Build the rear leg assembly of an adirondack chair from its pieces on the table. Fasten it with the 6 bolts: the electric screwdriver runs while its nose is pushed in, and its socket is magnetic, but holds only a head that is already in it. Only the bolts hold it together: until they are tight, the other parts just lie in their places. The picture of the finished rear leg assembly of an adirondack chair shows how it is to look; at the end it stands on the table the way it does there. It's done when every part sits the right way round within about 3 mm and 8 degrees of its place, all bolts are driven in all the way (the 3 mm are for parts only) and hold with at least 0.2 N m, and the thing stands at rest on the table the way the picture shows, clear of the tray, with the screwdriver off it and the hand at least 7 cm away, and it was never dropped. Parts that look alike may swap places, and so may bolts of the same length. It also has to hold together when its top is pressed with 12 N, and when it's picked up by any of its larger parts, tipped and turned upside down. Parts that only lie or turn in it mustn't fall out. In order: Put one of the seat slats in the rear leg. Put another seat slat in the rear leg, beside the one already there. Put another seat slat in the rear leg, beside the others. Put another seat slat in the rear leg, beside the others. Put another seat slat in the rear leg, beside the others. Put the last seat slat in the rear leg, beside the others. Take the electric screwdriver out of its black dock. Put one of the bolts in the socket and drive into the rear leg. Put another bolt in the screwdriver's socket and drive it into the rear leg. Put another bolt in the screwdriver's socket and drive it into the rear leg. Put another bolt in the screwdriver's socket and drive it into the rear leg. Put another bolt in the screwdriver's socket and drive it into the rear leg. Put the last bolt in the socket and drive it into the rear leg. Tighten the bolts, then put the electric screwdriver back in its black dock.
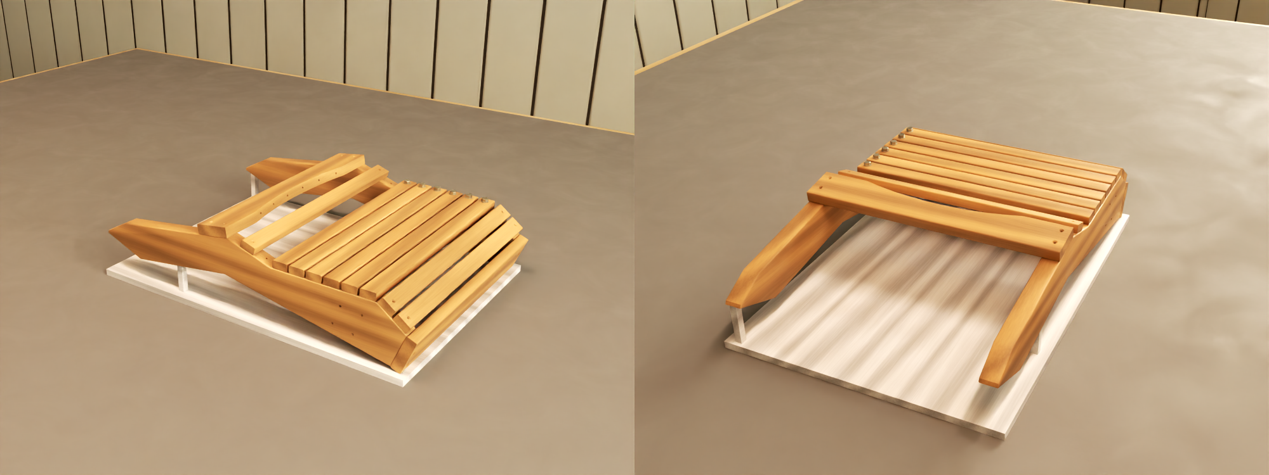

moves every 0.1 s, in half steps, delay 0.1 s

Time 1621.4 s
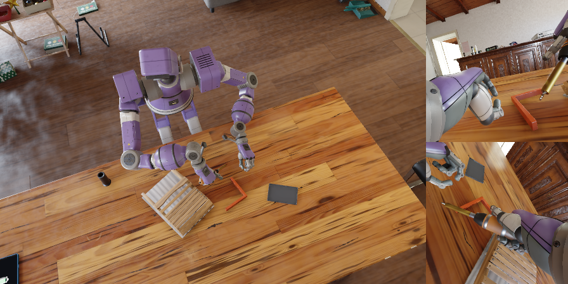C557 R463876426475597500575520437000t566596578i521532575m505528562r489527553e383836438 L513890448492575434448553567002t518466606i518440608m507457574r490460566e521856568

R492478494476472497500 L501502501503508495500
R495476494476472497500 L470492484505516488500
R492478494476472500500 L441482470508524482500
R493476493475472499500 L423476462511530479500
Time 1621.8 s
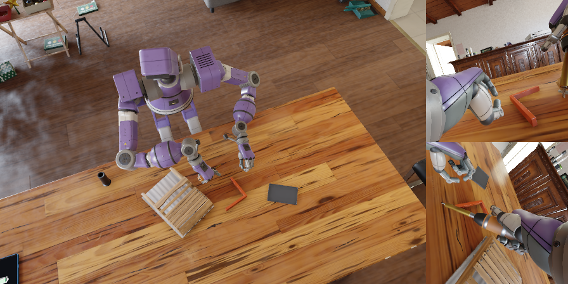C557 R462871424478595476588508452000t566596578i521532575m505528562r489527553e377833436 L508889446491578438460554574002t518466606i518440608m507457574r490460566e525853564

R492478494475472499500 L415472458511532479500
R492478494476472497500 L413472457511532479500
R490478495477472499500 L413472457510532478500
R490478495477472499500e466482498 L412470455508532479500e512496409
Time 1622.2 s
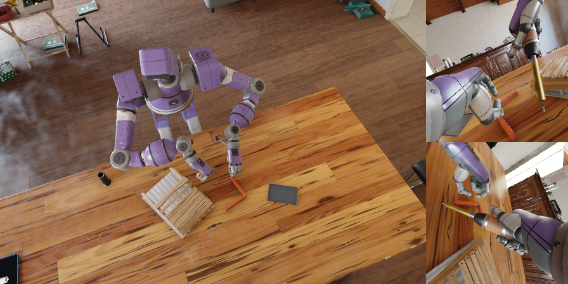C557 R460867422485589458595501468000t566596578i521532575m505528562r489527553e372832436 L493885438490583445482553583002t518466606i518440608m507457574r490460566e530852553

R492480494477472499500 L413472457510532481500
R492480494476472497500 L415472455510532481500
R490480495476472497500 L428480465509526484500
R490478495476472497500 L449490476506518489500
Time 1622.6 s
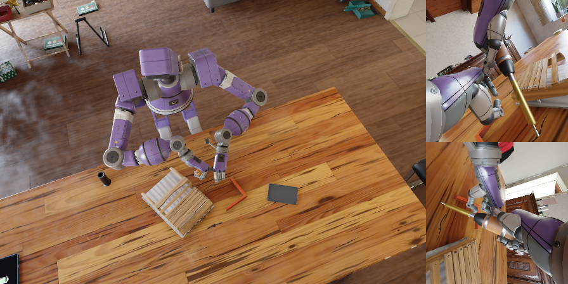C557 R459863420495580441599496487000t566595580i521532575m505528562r489527553e365829436 L476879429492588453508548587002t518466606i518440608m507457574r490460566e531851534

R493476495476472497500 L468504488505510493500
R495476494476474497500 L488520495502504496500
R495476494476472497500 L497524500
R493474495478472496500
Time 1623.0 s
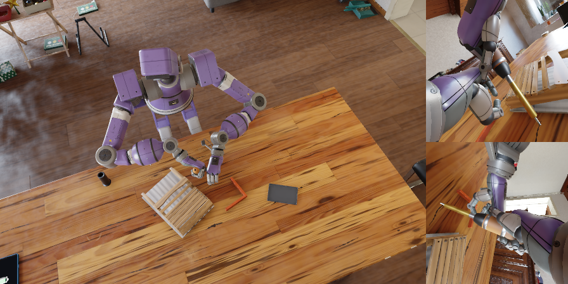C557 R457859418509568427600496508000t569592581i521531575m505528562r489527553e357827437 L470880427492589455516546587002t518466606i518440608m507457574r490460566e529851526

R492472494479472497500e457474509
R491476492480472496500
R489482491479472497500
R488484489477472499500
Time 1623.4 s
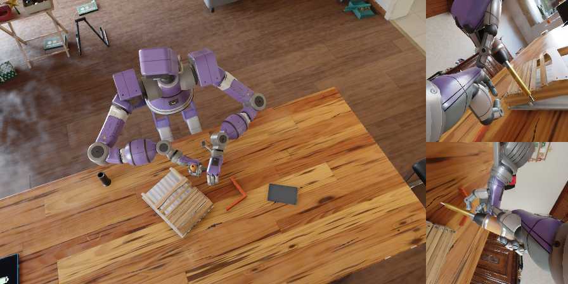C557 R456853416528553420595498531000t566595578i521531575m505528562r489527553e346822440 L470882427492589456516545588002t518466606i518440608m507457574r490460566e528852526

R488482489477474499500
R489484488477474499500 L500500500
R492490491483478499500
R495496494489484499500
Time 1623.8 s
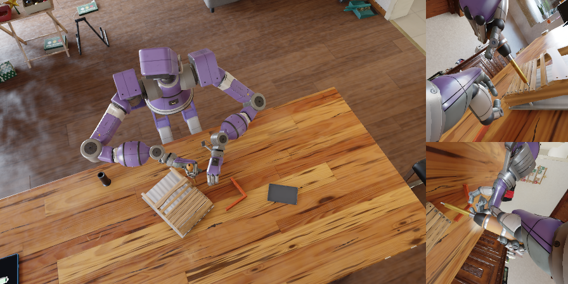C557 R455850414543539418588503548000t566595578i521531575m505528562r489527553e340819442 L470882427492589455516545588002t518466606i518440608m507457574r490460566e528852526

R496508498493492501500
R497516500
R500516500
R500508500
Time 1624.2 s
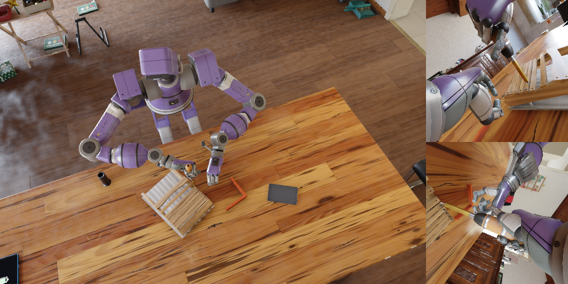C557 R454852414545536419586505551000t566595578i521531575m505528562r489527553e339820443 L470882427492589455516545588002t518466606i518440608m507457574r490460566e528852526

hold
hold
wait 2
Re500512503
Re498532510
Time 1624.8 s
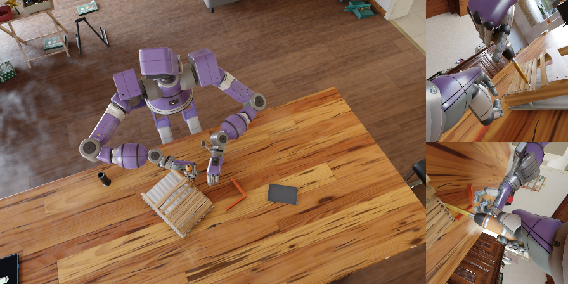C557 R454852413545536419586505550000t566595578i521531575m505528562r489527553e339821444 L470882427492589455516545588002t518466606i518440608m507457574r490460566e528852526

Re498546515
Re500550518
R501500501e503554521
Re506556524
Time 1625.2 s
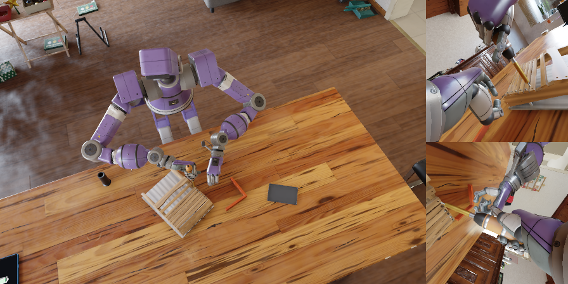C557 R454852413545537419586505550000t566595578i521531575m505528562r489527553e339828446 L470882427492589455516545588002t518466606i518440608m507457574r490460566e528852526

Re507558526
Re511562528
Re517564531
Re522566534
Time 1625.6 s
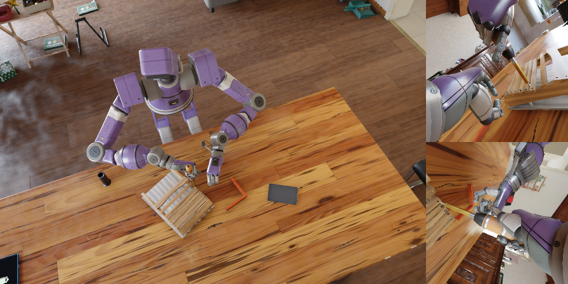C557 R454852413545537419586505550000t566595578i521531575m505528562r489527553e341843453 L470882427492589455516545588002t518466606i518440608m507457574r490460566e528852526

R500498500500500500500e529568539
Re534570542
Re527548530
R500500500
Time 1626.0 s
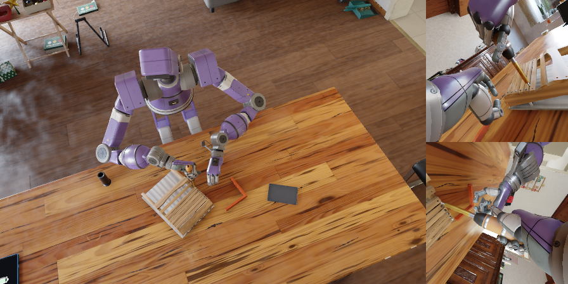C557 R454852413546536419586505551000t566595578i521531575m505528562r489527553e347856460 L470882427492589455516545588002t518466606i518440608m507457574r490460566e528852526

hold
hold
hold
hold
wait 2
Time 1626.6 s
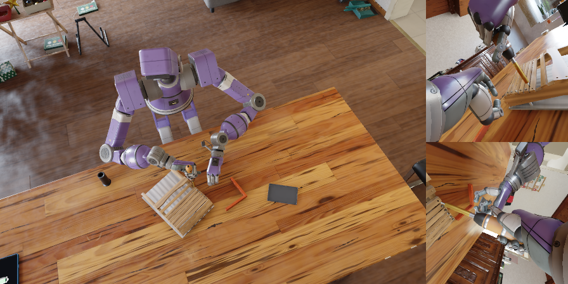C557 R454852413545536419586505550000t566595578i521532575m505528562r489527553e347856461 L470882427492589455516545588002t518466606i518440608m507457574r490460566e528852526

hold
hold
hold
hold
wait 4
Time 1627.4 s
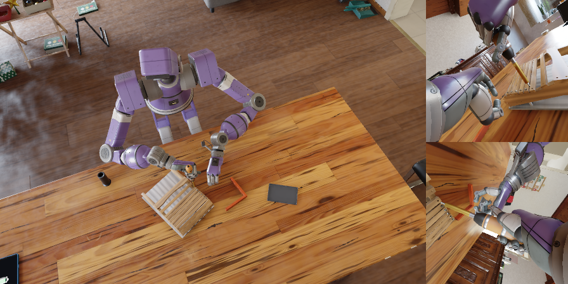C557 R454852413545536419586505550000t566595578i521532575m505528562r489527553e347856461 L470882427492589455516545588002t518466606i518440608m507457574r490460566e528852526

hold
hold
hold
hold
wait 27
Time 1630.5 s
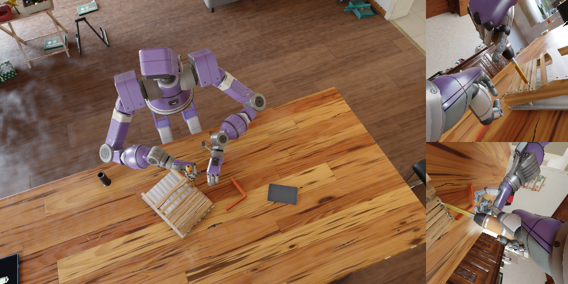C557 R454852413545536419586505550000t566595578i521531575m505528562r489527553e347856461 L470882427492589455516545588002t518466606i518440608m507457574r490460566e528852526

R499500501
R499504501
R497508503
R497510503
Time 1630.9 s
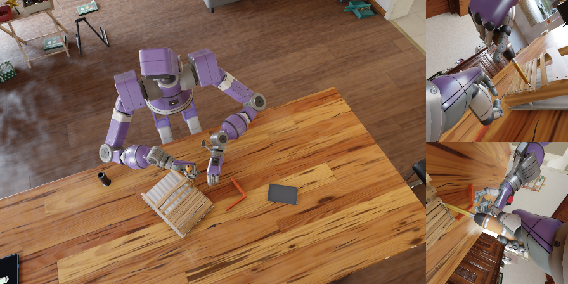C557 R454853414545536419586505550000t566595578i521532575m505528562r489527553e346857461 L470882427492589455516545588002t518466606i518440608m507457574r490460566e528852526

R499508501
R500506500
hold
R500502500
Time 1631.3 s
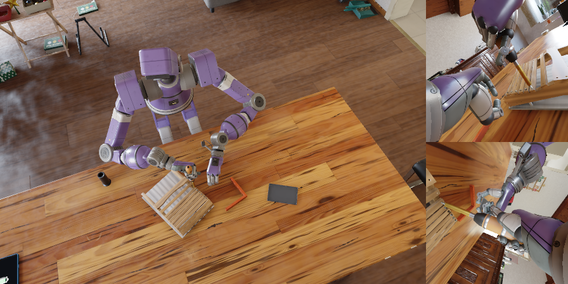C557 R454855414545536419586505550000t566595578i521531575m505528562r489527553e346857462 L470882427492589455516545588002t518466606i518440608m507457574r490460566e528852526

R500502500
R500502500
R501502501
R500502503
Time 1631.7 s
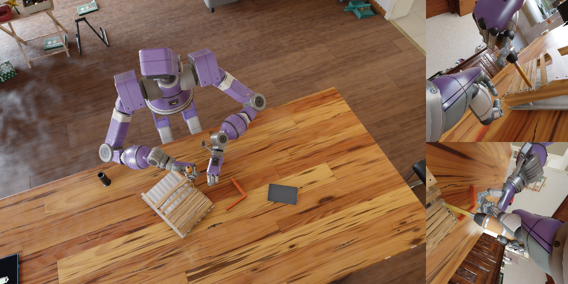C557 R454855414545536419586505550000t566595578i521531575m505528562r489527553e346857462 L470882427492589455516545588002t518466606i518440608m507457574r490460566e528852526

R499502501
R497502500
hold
R499502499
